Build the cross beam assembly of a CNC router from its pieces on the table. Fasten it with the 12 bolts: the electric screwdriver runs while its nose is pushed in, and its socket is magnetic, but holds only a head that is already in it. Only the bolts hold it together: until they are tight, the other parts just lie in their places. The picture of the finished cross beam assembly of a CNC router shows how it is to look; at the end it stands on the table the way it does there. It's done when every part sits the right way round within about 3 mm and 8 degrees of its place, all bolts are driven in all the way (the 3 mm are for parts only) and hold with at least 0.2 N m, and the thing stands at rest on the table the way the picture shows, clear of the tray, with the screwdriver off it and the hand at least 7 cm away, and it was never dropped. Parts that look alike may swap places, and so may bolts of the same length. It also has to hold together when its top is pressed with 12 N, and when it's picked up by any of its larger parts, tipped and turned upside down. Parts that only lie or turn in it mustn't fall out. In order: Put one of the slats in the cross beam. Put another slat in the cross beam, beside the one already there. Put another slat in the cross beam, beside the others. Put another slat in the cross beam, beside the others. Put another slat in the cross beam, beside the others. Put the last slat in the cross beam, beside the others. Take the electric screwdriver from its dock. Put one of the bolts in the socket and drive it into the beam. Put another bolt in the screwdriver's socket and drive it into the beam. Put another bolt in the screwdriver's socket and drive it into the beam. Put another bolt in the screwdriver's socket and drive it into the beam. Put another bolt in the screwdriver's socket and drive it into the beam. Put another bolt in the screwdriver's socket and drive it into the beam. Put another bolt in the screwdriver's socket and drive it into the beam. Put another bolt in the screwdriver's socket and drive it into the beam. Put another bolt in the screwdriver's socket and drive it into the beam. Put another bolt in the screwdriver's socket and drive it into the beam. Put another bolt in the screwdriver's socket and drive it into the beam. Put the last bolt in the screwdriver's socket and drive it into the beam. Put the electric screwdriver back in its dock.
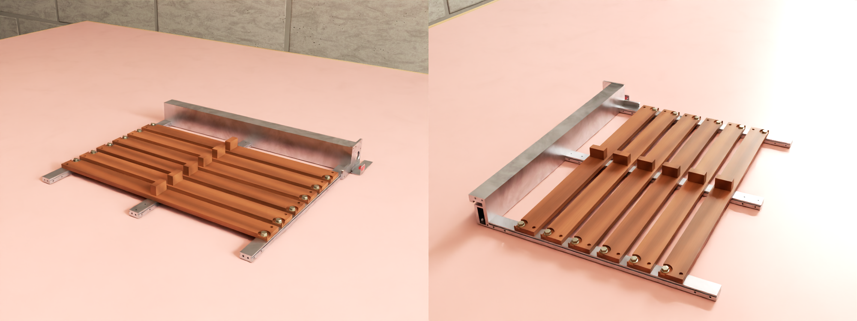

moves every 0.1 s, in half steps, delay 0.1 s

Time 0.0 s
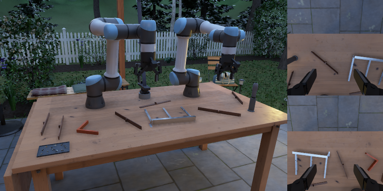C519 R508578524501600500406501467085 L626585570501600500406501466085

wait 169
R500500500500500500460 L500500500500500500460
R498500499500500500460 L500500500500500500460
R494504500498498499460 L495504505500500500460
R483510501498494499475 L485508510500500500469
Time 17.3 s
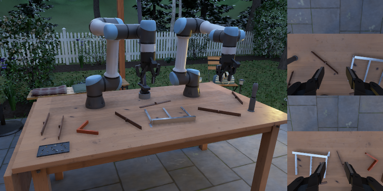C519 R508578524501600500406501466044 L626585570501600500406501466043

R464516502496488499500 L472514519500498500500
R443524502493482496500 L456522531
R427532506489478495500 L442532544500496500500
R412538508487472494500 L429538550
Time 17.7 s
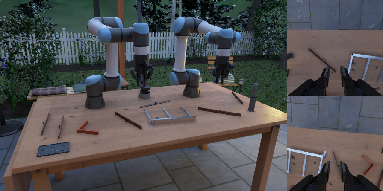C519 R498582525503600496410501456026 L618589575501600501406501465027

R404540510488470492500 L422540555500496500500
R399540511488468492500 L419540558500494500500
R399542513488468492500 L418538562
R401542511488468490500 L420538562500496500500
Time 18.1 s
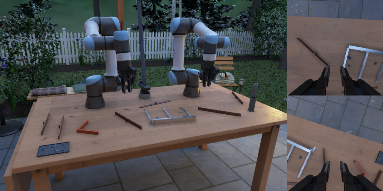C519 R478591527511599489423501437026 L601598587501600500408501462027

R399546511488468490500 L417540564500496500500
R400546509488468490500 L420542562499496502500
R400546509491468489500 L418542562499494502500
R400546509493468490500 L418542562
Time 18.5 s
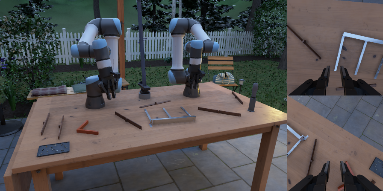C519 R456601529523596484440501420026 L584607601501600500409501459027

R400548509493468490500 L420542562500496500500
R400546509493468488500 L420542562500496500500
R399546511493468488500 L418544562499494502500
R399546513495468488500 L418544562
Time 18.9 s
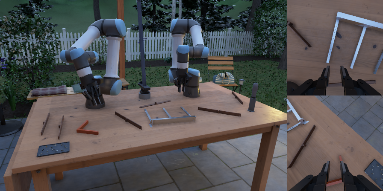C519 R434611531536592485461500408026 L566617614502600500410502456027

R399544513498466487500 L418544562501496502500
R398544514498466487500 L418540560501496502500
R398544514498468487500 L419540558501496502500
R401544513499468487500 L419540556499496502500
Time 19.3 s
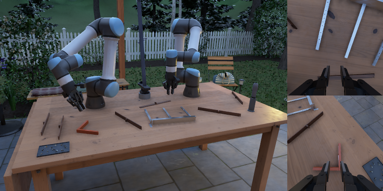C519 R412621534548587492484499401026 L548626628501600500412501453027

R401544511501466488500 L421542557499494502500
R401544511502466486500 L426544556
R404546510502468486500 L434542548501496502500
R410546510503468488500 L448540537
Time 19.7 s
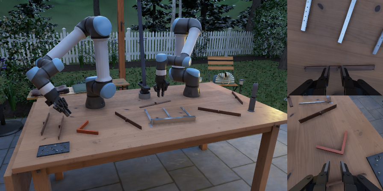C519 R391630536558582504508499400026 L532635640502600499414501450027

R421544507503472490500 L464534525
R438540505502478492500 L480522513
R457534504504486495500 L490512505499498502500
R477524502502492499500 L496506501
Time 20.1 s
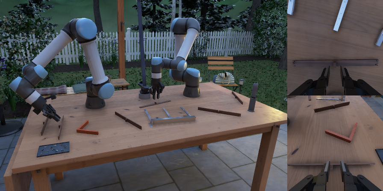C519 R375639538562577516526498404026 L525641645501600500414501448027

R490514499502496501500
R496508499 L500500500
hold
hold
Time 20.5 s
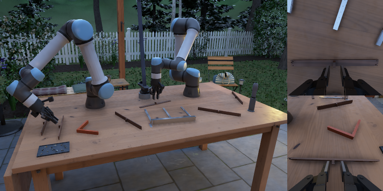C519 R373642538562576518529500404026 L525642645501600499415500448027

R500500500
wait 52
L500502500
R498504501 L500506500
R497510503 L499510502
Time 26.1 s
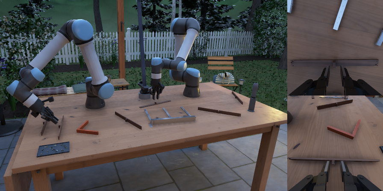C519 R373642538562577518529500404026 L525642645501600499415500448027

R499518504500502500500 L501514504
R500522506500504500500 L501520504500498500500
R502526507 L501526504
R505526505 L501526504
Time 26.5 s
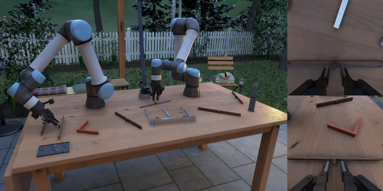C519 R372646539562576517527500404026 L525646645501600500415501447027

R503522503 L501520502
R502516501 L500514500
R502510501 L500508500
L500504500
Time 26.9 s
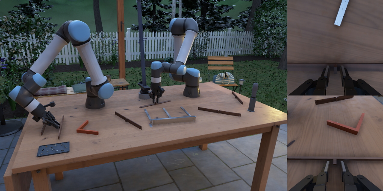C519 R373650539562576517527500404026 L525650646501600500415501447027

hold
hold
R500500500500500500474 L500500500500500500473
hold
